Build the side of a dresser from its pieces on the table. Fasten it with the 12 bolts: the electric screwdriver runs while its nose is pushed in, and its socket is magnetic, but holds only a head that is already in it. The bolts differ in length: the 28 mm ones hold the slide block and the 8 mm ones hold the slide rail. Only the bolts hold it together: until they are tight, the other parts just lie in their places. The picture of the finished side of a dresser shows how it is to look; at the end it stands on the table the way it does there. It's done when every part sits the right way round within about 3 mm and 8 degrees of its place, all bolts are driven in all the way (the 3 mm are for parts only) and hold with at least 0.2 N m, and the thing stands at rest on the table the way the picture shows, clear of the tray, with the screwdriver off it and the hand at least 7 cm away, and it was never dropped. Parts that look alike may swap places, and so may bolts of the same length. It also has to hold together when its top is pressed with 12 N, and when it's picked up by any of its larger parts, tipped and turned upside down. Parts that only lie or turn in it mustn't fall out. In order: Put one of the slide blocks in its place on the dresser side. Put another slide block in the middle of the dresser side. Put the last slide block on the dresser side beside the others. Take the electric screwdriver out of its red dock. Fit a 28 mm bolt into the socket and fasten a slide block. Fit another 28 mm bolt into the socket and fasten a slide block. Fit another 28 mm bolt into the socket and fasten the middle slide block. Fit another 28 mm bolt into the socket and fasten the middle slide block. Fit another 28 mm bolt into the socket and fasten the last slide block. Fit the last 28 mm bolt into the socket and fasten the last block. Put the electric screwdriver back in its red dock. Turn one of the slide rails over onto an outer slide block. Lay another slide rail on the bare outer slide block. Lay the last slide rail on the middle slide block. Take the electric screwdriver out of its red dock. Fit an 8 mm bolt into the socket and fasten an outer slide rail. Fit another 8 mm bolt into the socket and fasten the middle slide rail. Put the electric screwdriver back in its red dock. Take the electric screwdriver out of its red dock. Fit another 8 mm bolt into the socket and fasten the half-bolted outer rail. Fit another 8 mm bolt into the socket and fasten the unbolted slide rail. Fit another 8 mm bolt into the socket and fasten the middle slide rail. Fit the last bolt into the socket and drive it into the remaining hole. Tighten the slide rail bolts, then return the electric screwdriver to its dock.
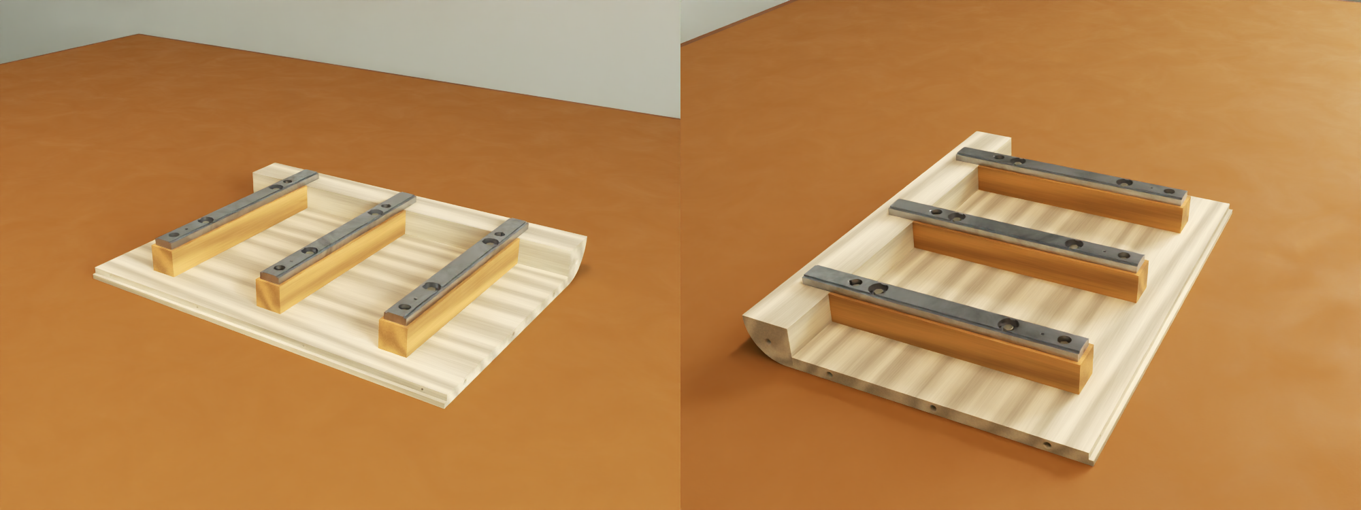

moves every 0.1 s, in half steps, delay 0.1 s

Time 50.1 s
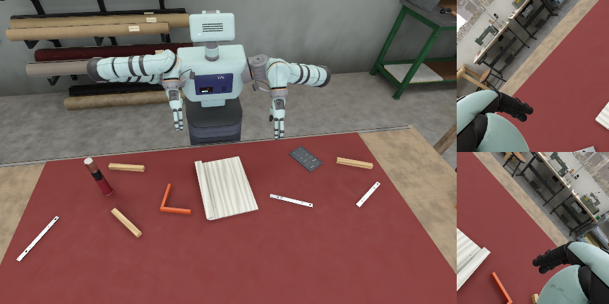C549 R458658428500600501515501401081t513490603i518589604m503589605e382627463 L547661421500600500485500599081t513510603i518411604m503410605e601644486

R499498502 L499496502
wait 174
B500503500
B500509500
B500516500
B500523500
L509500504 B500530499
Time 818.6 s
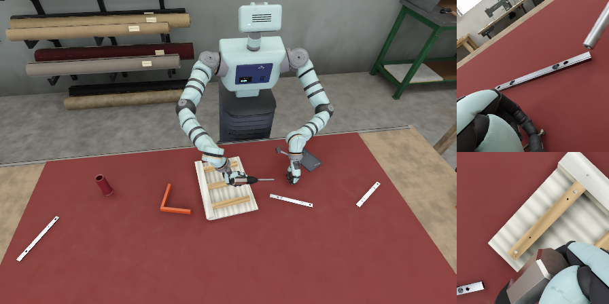C549 R522718402591539514462592485025t510519604i518558605m503554605e457676467 L579748421482598491470503595000t515467588i516455590m505463558e629706505

hold
L501496503
L501494503t500497499i500503499
Le500494496
Lt501496498i501504498
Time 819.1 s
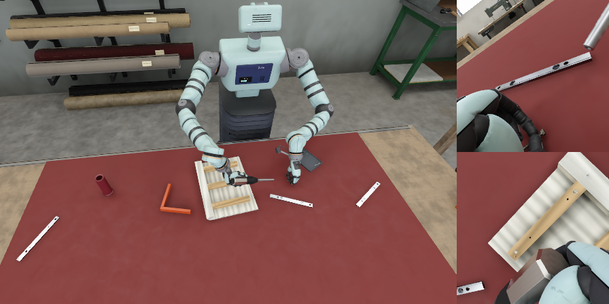C549 R522718402591539514462592485025t510519604i518558605m503554605e457676467 L579748421482598492470503595000t515466589i516455591m505463559e629706505

Lt501495498i501505497m500500499
Li501506497
L499494502t501494497
L499492502t501493497i502507496
L499492502t501492496i502507496m500500499
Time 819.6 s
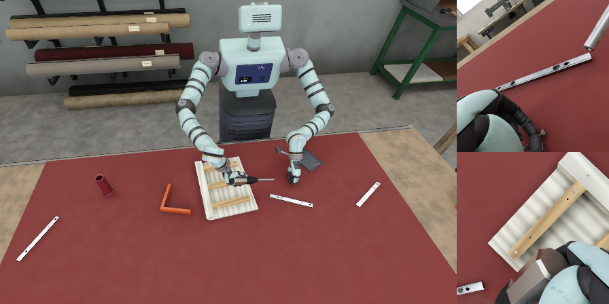C549 R522718402591540514462591485025t510519604i518558605m503554605e457676467 L578748421482598491470503595000t515466589i516455591m505463558e630705504

L501488503i501508495
L501486503t502491495i498509494
L501486503t503490495
L501486503t503490494i502511493m500500499
Lt503489494
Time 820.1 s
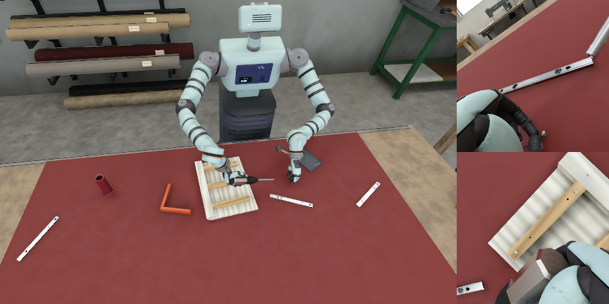C549 R522718402591539514462592485025t510519604i518558605m503554605e457676467 L578745421482598491470503595000t514466590i516455591m505464557e630705504

L499494502t503488493i503511492
Li503512492m500499499
Lt503487492i503512491
Lt503487491i503513491
Lt503486491m500500499
Li503514490
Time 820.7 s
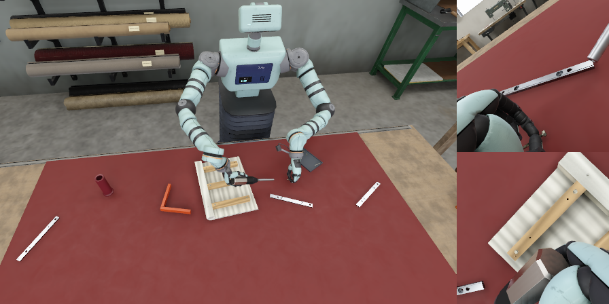C549 R522718402591539514462591485025t510519604i518558605m503554605e457676467 L578744421482598491470503595000t515466590i516455592m505463555e630704504

Lt503485490
Li503515489m500500499
Lt503484489
Li503516488
Lt504483488
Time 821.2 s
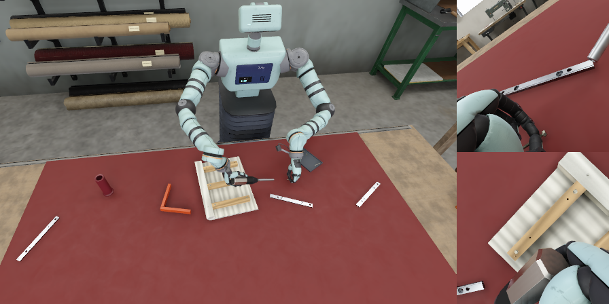C549 R522718402591539514462591485025t510519604i518558605m503554605e457676467 L578744421482598491470503595000t515466590i516455592m506463554e630704504

Li504516487m500500499
Lt504482487i504517486
Li504517487
L500496504500498500500
L496498505500496500500
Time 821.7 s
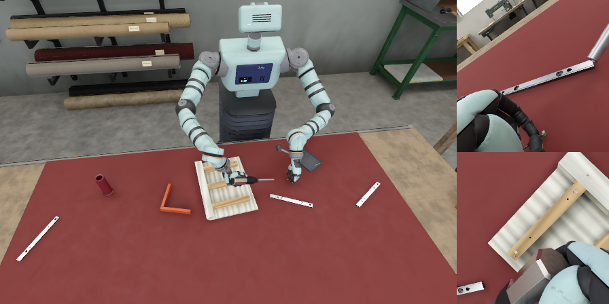C549 R522718402591539514462591485025t510519604i518558605m503554605e457676467 L578744421482598491470503595000t515466590i516455592m506463553e630704504

L490500507502494501500
L488502508502494501500
L489504506502494501500
L493510506500496500500
L498512504498498499500
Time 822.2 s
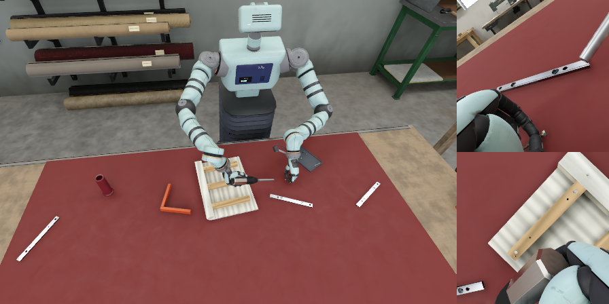C549 R522718402591539514462592485025t510519604i518558605m503554605e457676467 L576746422482598492465501594000t515466590i516455592m506463553e628706503

L499510502
L499508502497498501500t503486491i503513491
Lt501495497i501505497
Lt500501500i500499500
L499506502
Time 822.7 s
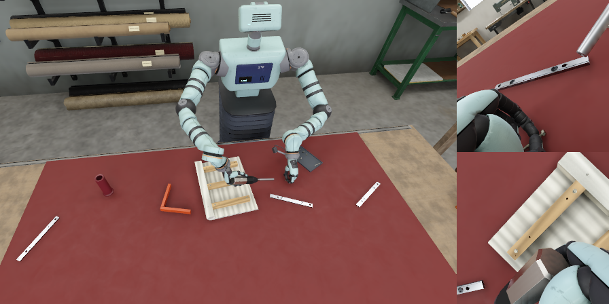C549 R522718402591539514462591485025t510519604i518558605m503554605e457676467 L576748422481598490463503593000t515466590i516455591m506463553e627707504

Lt500502501i500498501
Lt500503501i500497501
Lt500505501i499495501
Lt500506502i499494501
Lt500506502
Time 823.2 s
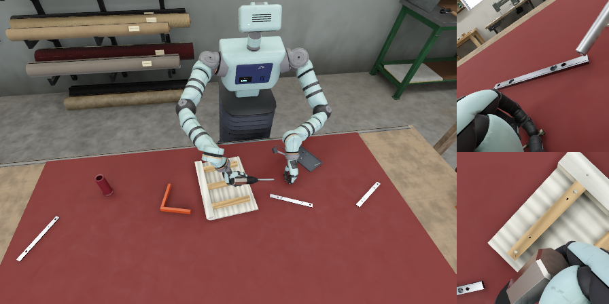C549 R522718402591539514462591485025t510519604i518558605m503554605e457676467 L576748422482598490463503593000t515468589i516453590m506463553e627707504

Lt500506503i499495502
Lt500506503
Lt499506503
L500504504i499497502
Lt499506503
hold
Li499498502
Lt499502502i500501501m500501509
Lt500498500i501503499
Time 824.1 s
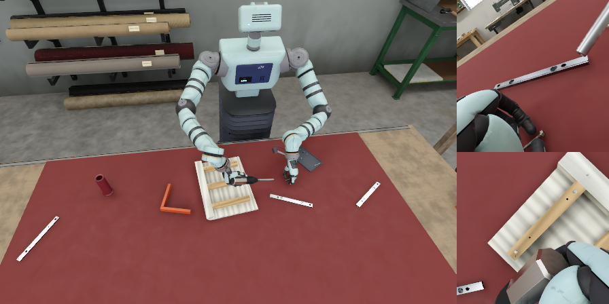C549 R521718402591539514462592485025t510519604i518558605m503554605e457676467 L576748422482598490463503593002t515471589i515450591m506463553e627707504

Lt501490496i502510495m500500505
Lt502483491i503516490m500499498
Lt502484491i503514491m500500497
Lt502486493m500500497
Lm500500497
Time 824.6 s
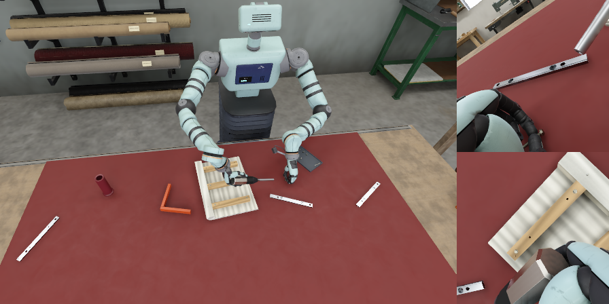C549 R522718402591539514462591485025t510519604i518558605m503554605e457676467 L576748422482598490463503593000t515466588i516455589m506463558e627708504

Ri499484495 Li503513492
L499500502m500500497
Lt502486492
L501500503
Lm500499499
L502498501m500499499
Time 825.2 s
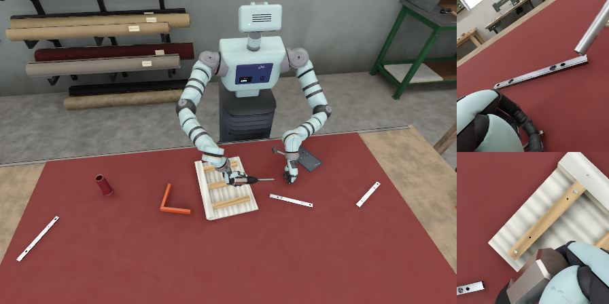C549 R522718402591539514462591485025t510519604i518558605m503554605e457676467 L576748422482598490463503593000t515466588i516455590m506463554e627707504

Li503513491
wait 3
L501498503
hold
L501496503
hold
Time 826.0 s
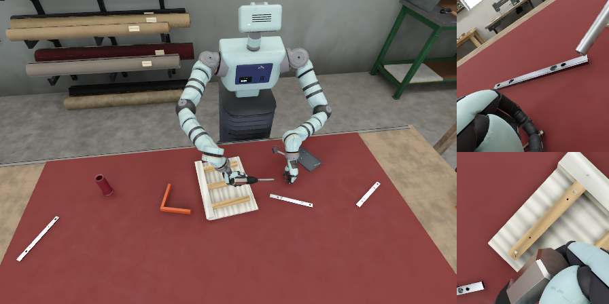C549 R521718402591539514462592485025t510519604i518558605m503554605e457676467 L576748422482598490463503593000t515466589i516455590m506462553e627707504

L499496502t502486491i503513490
L499494502
Li503514490
hold
L501494503
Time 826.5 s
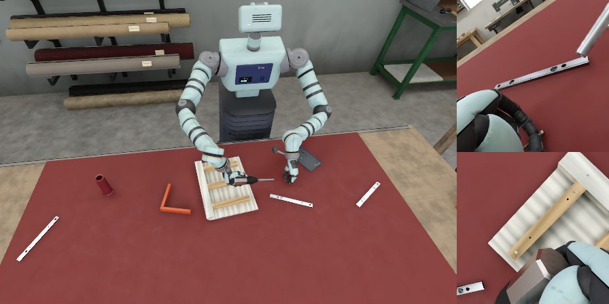C549 R522718402591539514462592485025t510519604i518558605m503554605e457676467 L576748422482598490463503593000t515466589i516455590m506462553e627707504

L501490503
L500486504
L500484504
L501484503
L501486503
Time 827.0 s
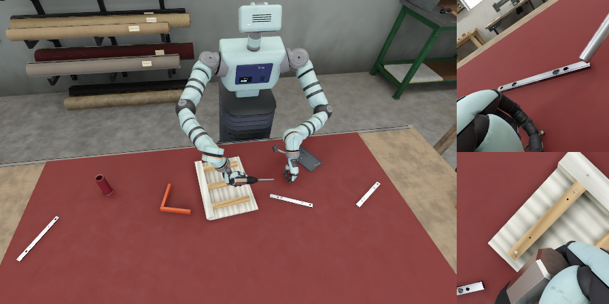C549 R522718402591539514462592485025t510519604i518558605m503554605e457676467 L576745422482598490463503593000t515466589i516455590m506462553e627707504

hold
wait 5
Li503513490
L501496503499500502500t502488492i503511491
Rt503519495 L501498503497502507500t501489493i502510492e508496501
L503500503495502515500t501490494i502509493
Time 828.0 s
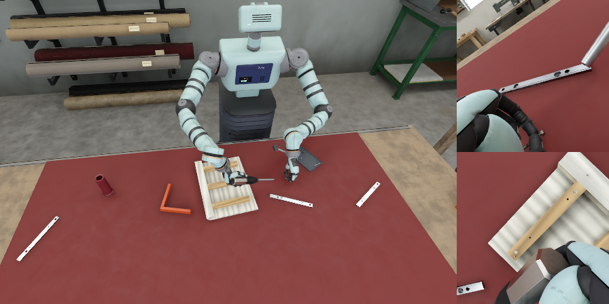C549 R522718402591539514462592485025t510519604i518558605m503554605e457676467 L576744422481598490463502593000t515466589i516455590m506462553e628706504

R502496505 L503500503492500523500t501491494
R508498506 L503502503490500526500t501491495i502509494
R514504508 L503502503489500528500t501492495i501508494
R523510513 L501502503491500529500
R532514517501498498500 L502502501490500526500
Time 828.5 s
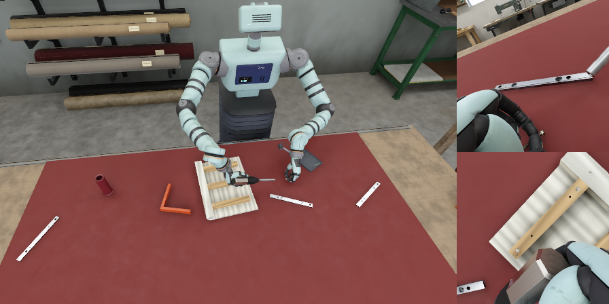C549 R523719402591540514462591485025t510519604i518558605m503554605e458677467 L576745422462591484464501593000t515466589i516455590m506462553e633709510

R536516518 L504502502493500521500t501490495i500510494
R534514517 L503500503496500514500
R527510514 L501500503498500505500
R517504512
R507500508501500498500 L499498502499500502500
